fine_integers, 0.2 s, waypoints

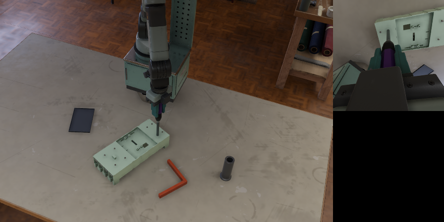R 325 139 222, 0 0 -100, 91 -40 0, 27. Camera 1345 531 1347, -66 -23 -72, -37 93 4
32490,13907,22173,26317,17155,-74,2679

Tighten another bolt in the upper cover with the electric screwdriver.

32443,13879,21982,26294,17187,-82,0
